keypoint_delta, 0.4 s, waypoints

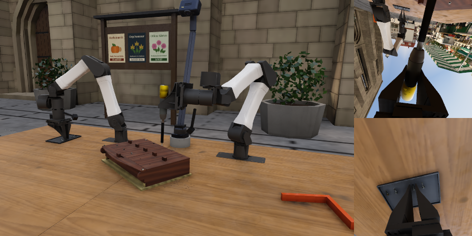R -564 348 1261, 0 100 0, -41 0 -91, 12. L -55 140 965, -95 -4 30, -30 -4 -95, 29. Camera 368, 0 19 98, 100 -1 0

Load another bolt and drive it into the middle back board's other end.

R500504500503500500503500500 L500500500501500505499499496
